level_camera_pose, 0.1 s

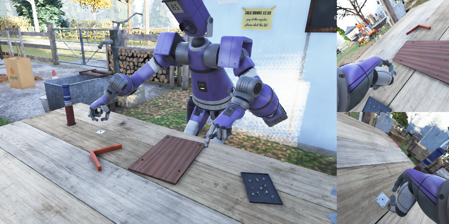R -340 445 1056, 0 100 0, -100 0 6, 4, tips 17 33 107, 18 61 108, 6 43 74, -10 41 66. L 193 398 750, 1 100 1, 82 -1 57, 0, tips 33 -78 94, 28 -110 121, 5 -40 64, -10 -38 59. Base. Camera 498, 0 35 94, 100 0 0
R415611514500600500400500506004t500500500i500500500m500500500r500500500 L548599437501600501582499557000t500500500i500500500m500500500r500500500 B500500500

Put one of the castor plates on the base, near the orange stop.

R415613514t500500499 Li499500500r500500501
